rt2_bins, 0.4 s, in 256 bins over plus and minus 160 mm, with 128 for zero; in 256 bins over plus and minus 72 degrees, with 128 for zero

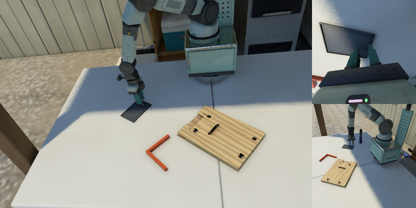R 239 -380 799, 1 6 -100, -98 18 0, 28. Camera 1205 -51 1654, -72 -19 -67, -10 98 -16

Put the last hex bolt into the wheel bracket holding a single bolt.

0 129 128 127 128 128 127 190
